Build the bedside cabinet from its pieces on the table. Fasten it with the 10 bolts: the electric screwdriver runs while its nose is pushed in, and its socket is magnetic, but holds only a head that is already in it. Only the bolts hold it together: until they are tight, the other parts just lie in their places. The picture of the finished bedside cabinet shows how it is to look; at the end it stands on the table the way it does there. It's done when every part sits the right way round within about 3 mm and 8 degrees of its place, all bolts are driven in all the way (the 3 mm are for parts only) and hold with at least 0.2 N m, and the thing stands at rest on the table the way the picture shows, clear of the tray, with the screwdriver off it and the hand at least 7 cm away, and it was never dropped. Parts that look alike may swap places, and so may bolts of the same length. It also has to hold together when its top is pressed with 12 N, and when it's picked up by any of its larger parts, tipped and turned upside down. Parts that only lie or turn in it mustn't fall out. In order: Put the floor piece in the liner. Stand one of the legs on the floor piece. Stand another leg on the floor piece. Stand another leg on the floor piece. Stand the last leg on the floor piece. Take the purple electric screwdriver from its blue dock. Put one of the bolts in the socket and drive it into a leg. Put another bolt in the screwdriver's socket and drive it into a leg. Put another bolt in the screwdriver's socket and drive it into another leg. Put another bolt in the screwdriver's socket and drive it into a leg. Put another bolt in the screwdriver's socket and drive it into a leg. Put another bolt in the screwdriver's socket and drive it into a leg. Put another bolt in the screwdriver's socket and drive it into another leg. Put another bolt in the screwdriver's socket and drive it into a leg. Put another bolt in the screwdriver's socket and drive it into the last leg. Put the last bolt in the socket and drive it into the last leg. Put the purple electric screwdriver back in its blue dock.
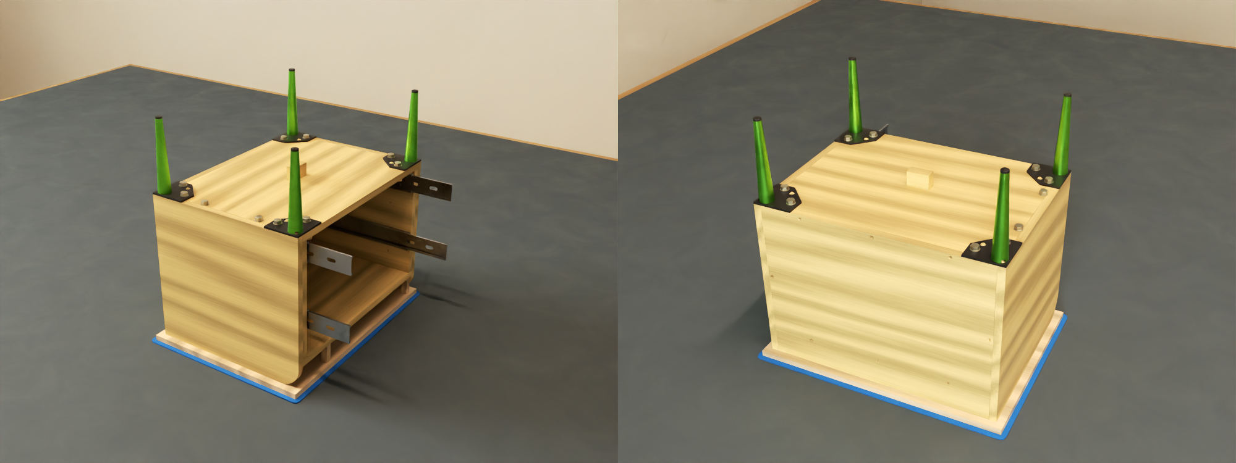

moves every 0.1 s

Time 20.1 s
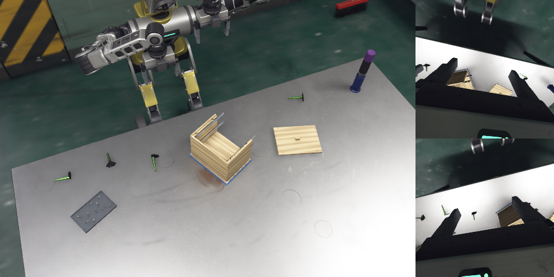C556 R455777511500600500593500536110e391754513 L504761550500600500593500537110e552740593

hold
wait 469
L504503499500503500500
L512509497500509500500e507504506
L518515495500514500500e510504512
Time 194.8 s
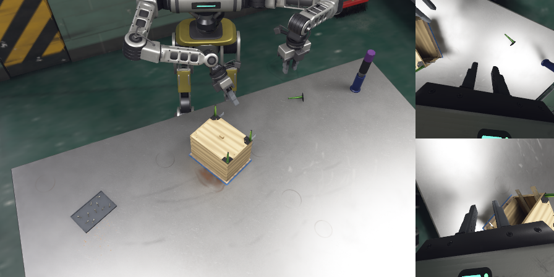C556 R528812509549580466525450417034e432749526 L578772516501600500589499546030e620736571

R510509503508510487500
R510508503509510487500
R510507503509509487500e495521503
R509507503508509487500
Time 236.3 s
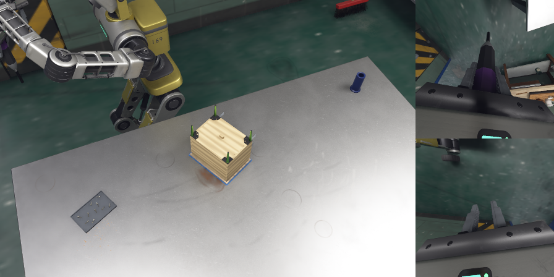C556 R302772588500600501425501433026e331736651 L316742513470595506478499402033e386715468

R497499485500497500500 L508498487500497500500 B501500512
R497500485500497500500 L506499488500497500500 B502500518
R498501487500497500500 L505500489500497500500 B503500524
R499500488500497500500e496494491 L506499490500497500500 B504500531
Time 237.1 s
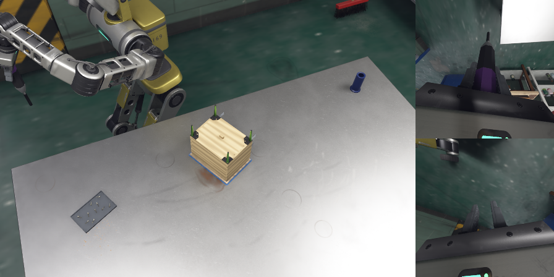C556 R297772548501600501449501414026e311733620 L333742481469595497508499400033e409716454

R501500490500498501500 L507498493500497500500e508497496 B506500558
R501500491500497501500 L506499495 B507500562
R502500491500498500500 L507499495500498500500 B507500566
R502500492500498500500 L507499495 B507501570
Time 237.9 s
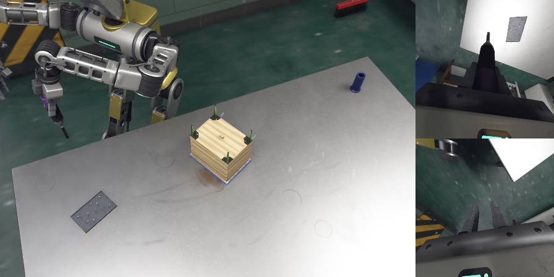C556 R313772484500600501496501400026e293731556 L377742443474595482555499417033e455716452

R503500497 L504499499 B509501581
R503500498 L504499499 B509501582
L502498500500499500500 B509501583
R501499500 L501498501 B509500582
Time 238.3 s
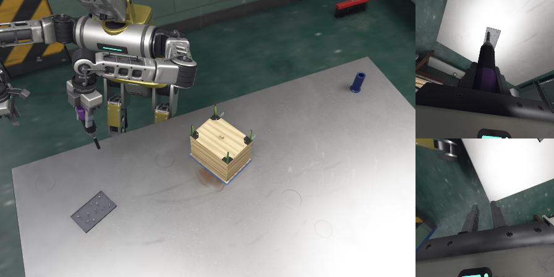C556 R332772458500600500519500402026e296731520 L404742433479595477573499431033e480716461

B508500581
R499500500 L499499501 B508501580
R499500501 L499498501 B508501579
R498500502 L498499500500501500500 B508501576
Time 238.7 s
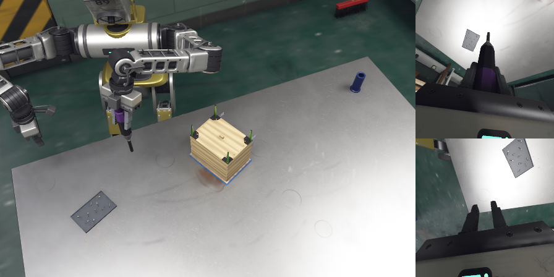C556 R360772434500600500545500411026e307731487 L437742430486595472589499455033e500716476

R496500502 L496499500 B508500573
R495500502500501500500 L495498500500501500500 B508500570
R495500503500502500500 L494498499500501500500 B507500567
R494499503 L494499499500502500500 B507501563
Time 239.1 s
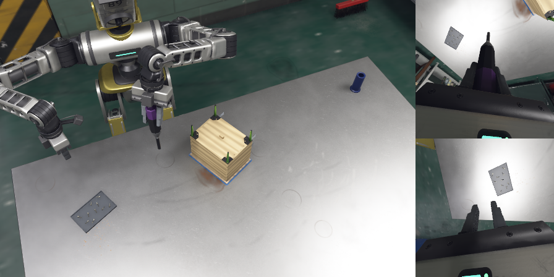C556 R384772422500600500562500422026e322732462 L459742432492595470596499473033e513716491

R493499503500501500500 L494499499500502500500 B506501559
R493500502500502500500 L494498498500502500500 B506500554
R491500502500502500500 L492498497500502500500 B505500548
R489500502500502500500 L490499496500502500500 B504500543
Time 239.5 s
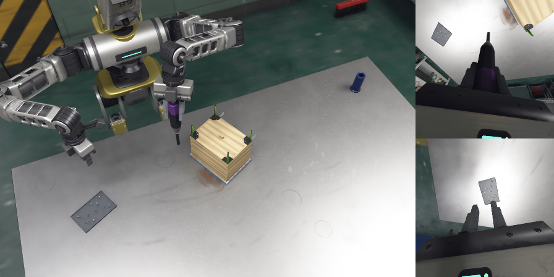C556 R401772416500600500572501431026e336732446 L475742436496595469599500485033e520716504

R489500502500503500500 L491499496500502500500 B504500538
R490499502500503500500 L492498496500502500500 B504500532
R489500501500502500500 L491499495500503500500 B503500525
R488500501500502500500 L490499495500503500500 B502500519
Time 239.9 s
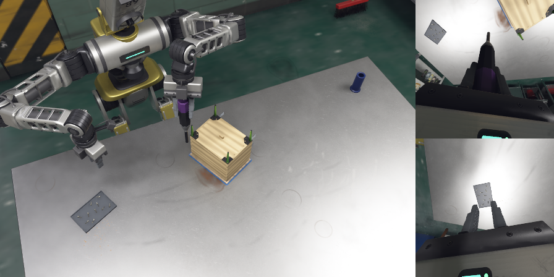C556 R409772414499600500576501435026e343733438 L481742438497595469600500491033e521716510

R487500502500503500500 L489498495500503499500e492496495 B501500513
R487500501500503500500 L490498495500503499500 B500500506
R488500501500503500500 L490498494500502500500
R490500501 L491499495500502501500
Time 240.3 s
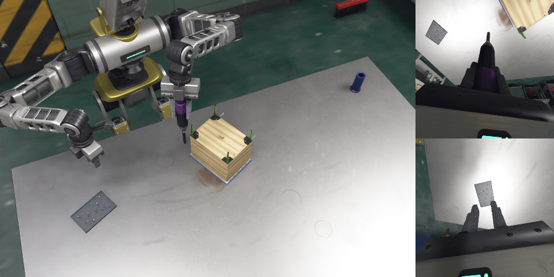C556 R406772415500600500574500433026e341735438 L479742437497595470599499488033e518715510

R493500501500501500500 L494499497
R497500501500501500500
R499499501 L499498500
hold
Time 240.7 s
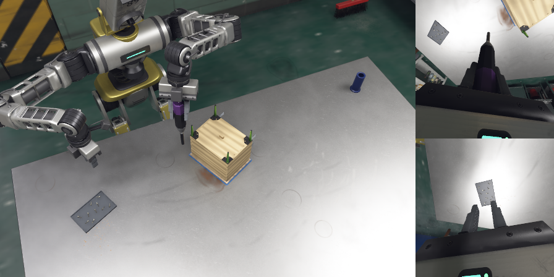C556 R404772415500600500573500432026e339735439 L478742436496595470599500488033e517715509

hold
L500499501
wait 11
L499505502
L498513503
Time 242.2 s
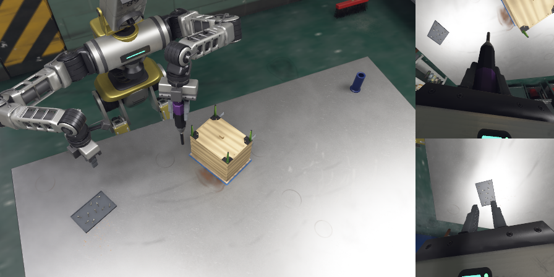C556 R404772415500600500573500432026e339735439 L477742436496595469599500488033e518716509

L499518503
L499519504
L498514503
L499507502
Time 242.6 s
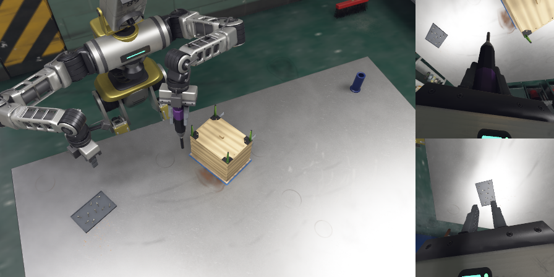C556 R404772415500600500573500432026e339735439 L477751438496595469599500488033e521720509

L500502501
hold
hold
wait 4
R500501500500499500500
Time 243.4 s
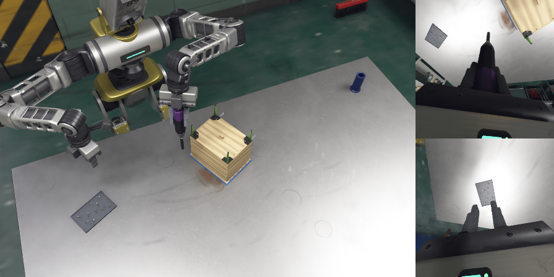C556 R404772415500600500573500432026e339735439 L477752438496595470599500488033e521720509

R498508498500494500500
R496516496500487500485
R495522495500483500500
R495524495500482500500
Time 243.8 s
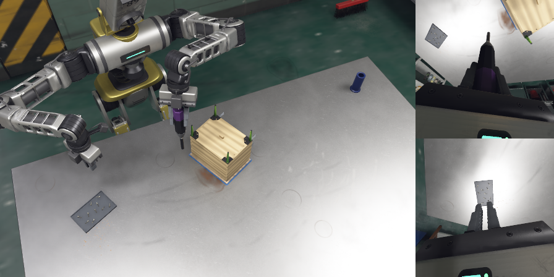C556 R403779413500600500584501445011e338738439 L477752438496595470599500488033e521720509

R495525494500482500500
R494526494500482500500
R494528494500482500500
R494529493500482500500
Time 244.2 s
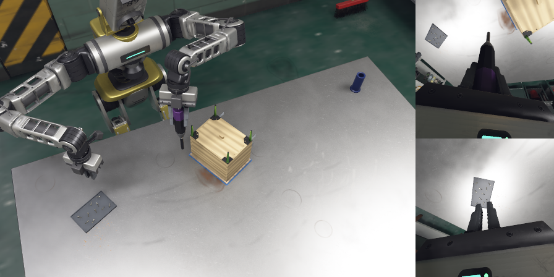C556 R401791411499600501596501471011e336742440 L477752438496595470599500488033e521720509

R494529493499482500500
R495529493499482500500
R495529494500482500500
R494529494500482499500
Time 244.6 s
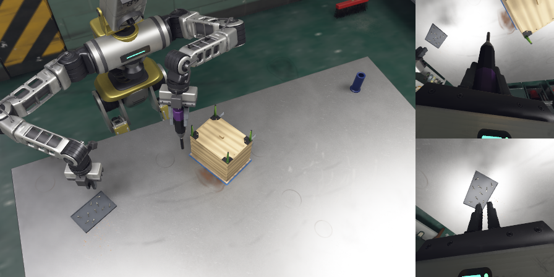C556 R398804408499600500600501499011e335746440 L477752438496595470599500488033e521720509

R494529494500482499500e499504501
R494528494500482500500
R495527494499481500500
R495527495499482500500
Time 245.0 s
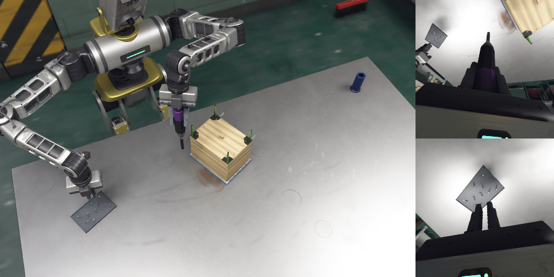C556 R396817405500600500596500527011e335748440 L477752438496595469599500488033e521720509

R495525494500482500500
R496524495500482500500
R497525497500486500500
R497525498500490500500
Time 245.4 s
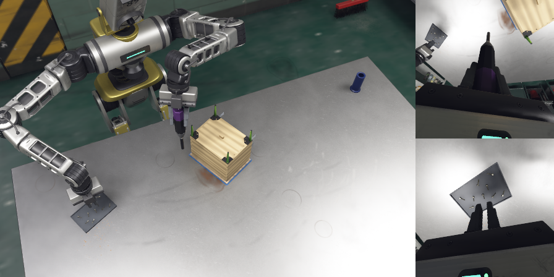C556 R394828403499600501586500551011e336752439 L477752438496595470599500488033e521720509

R498518499499494500500
R499509499
R500503500
hold
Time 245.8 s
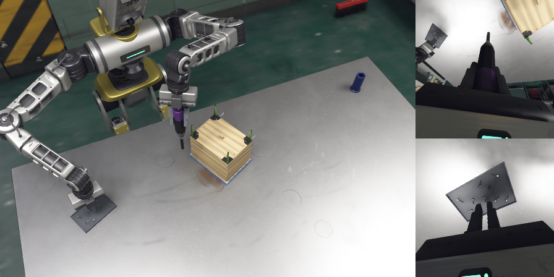C556 R393833402499600500583501555011e337753439 L477752438496595470599500488033e521720509

hold
hold
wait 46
R501503500
R501511499
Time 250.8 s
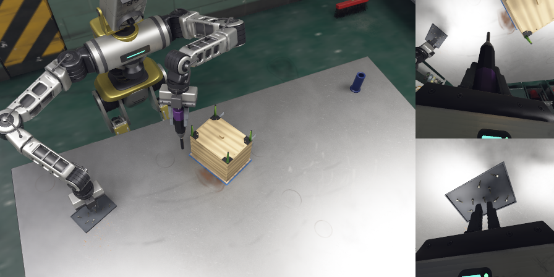C556 R393834402499600500583501555011e337753439 L477752438496595470599500488033e521720509

R501516498
R501515499
R501512499
R501510499
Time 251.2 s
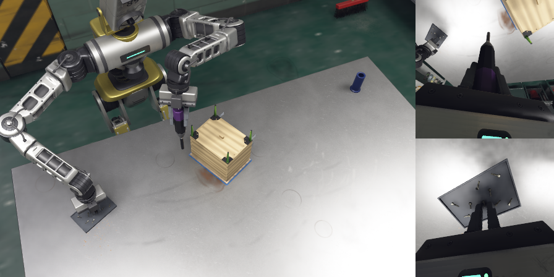C556 R394841402499600500583501555011e339755438 L477752438496595470599500488033e521720509

R500507500
hold
hold
hold
R500501500501500500489
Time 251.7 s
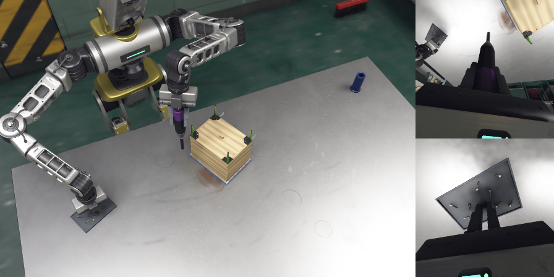C556 R394842402499600500583501555011e340756437 L477752438496595470599500488033e521720509

hold
R499501500500500500500
hold
hold
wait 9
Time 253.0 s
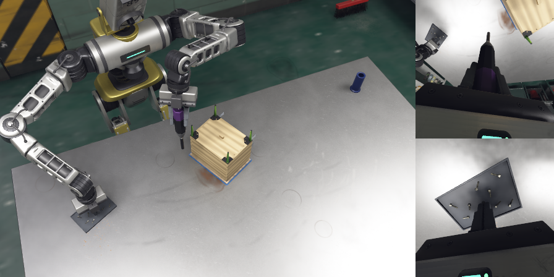C556 R394842402500600500583500555002e340756437 L477752438496595470599500488033e521720509

R499500500 L500498499
R500491500
R502481501502501500500 L499498500
R508479506506505499500e502491498
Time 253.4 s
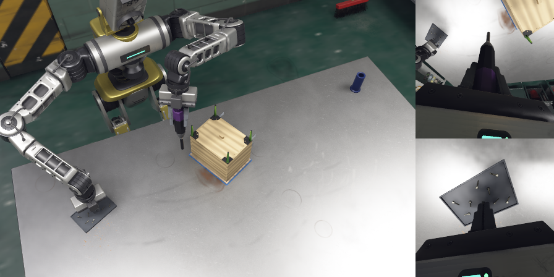C556 R395837402500600503584499554002e339755438 L476752438496595470599500488033e521720509

R515483510511509498500
R519487511513510497500
R520490511513510497500
R520491512514511497500
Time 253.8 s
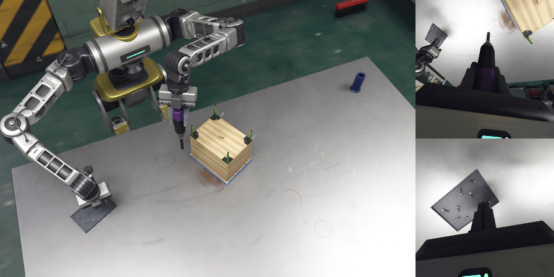C556 R403831407506597521591486538002e343754435 L476752438496595470599500488033e521720509

R520491512514511497500
R521491512514511497500
R522491512513511497500
R523490513513511497500
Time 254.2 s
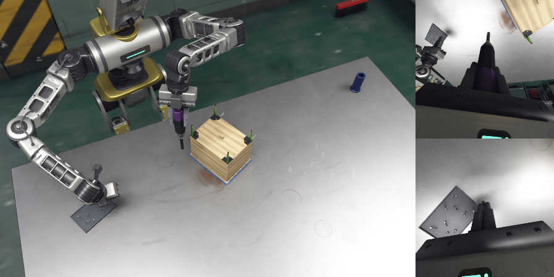C556 R413827412516591539595476518002e349755433 L477752438496595470599500488033e521720509

R523490513514511497500
R523490513514511497500
R525489513513511497500
R525489513513511497500
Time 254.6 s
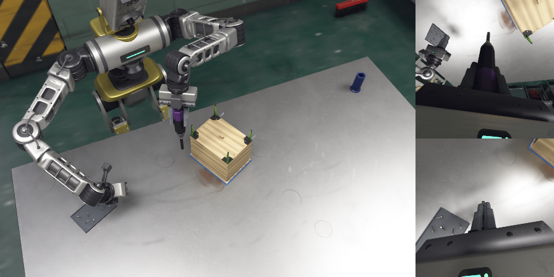C556 R422823418526581552596471498002e353757431 L476752438496595470599500488033e521720509

R524488512513511497500e508502497
R524488512514511496500
R525488512514511496500
R525488513513510497500
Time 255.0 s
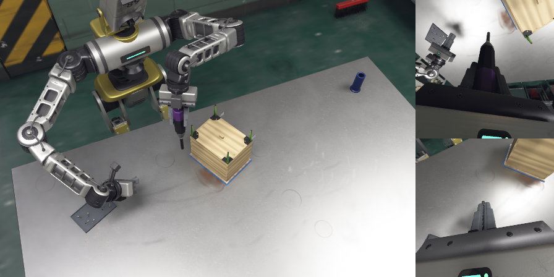C556 R435817424541566563591469473002e357760430 L477752438496595470599500488033e521720509

R525488512513510497500
R524488511514511497500
R524488511514511497500
R524488511513511497500
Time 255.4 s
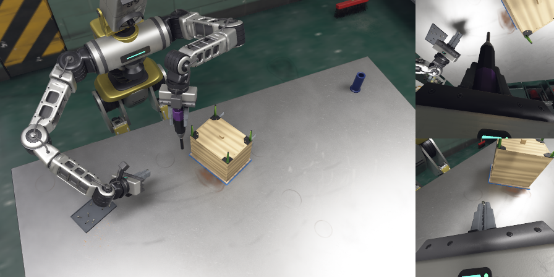C556 R446812429554550568584473453002e359763430 L476752438496595470599500488033e521720509

R524488510513511497500
R523489510514511497500e501505501
R523488509514511497500
R522489508513511497500
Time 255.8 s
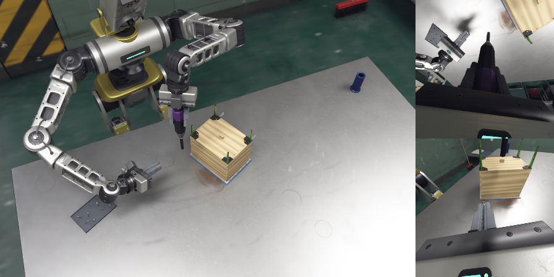C556 R456807433568533566573481434002e360766430 L477752438496595470599500488033e521720509

R522490509513511497500
R521489508513511497500
R520489507513511496500
R521490508513511497500
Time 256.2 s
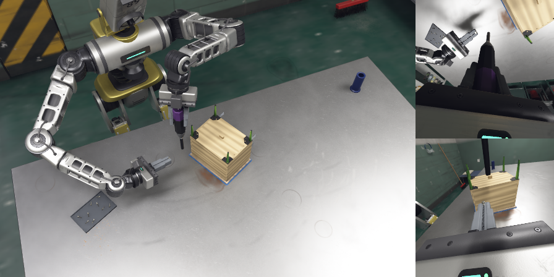C556 R465803436578519559562491422002e359770432 L477752438496595470599500488033e521720509

R523491510512510497500
R524493512508507498500
R523495513504504499500
R516498509
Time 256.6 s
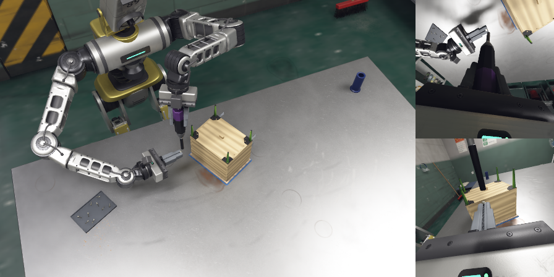C556 R476799441585509552552500415002e362774432 L477752438496595470599500488033e521720509

R508499504
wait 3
R500500501
hold
hold
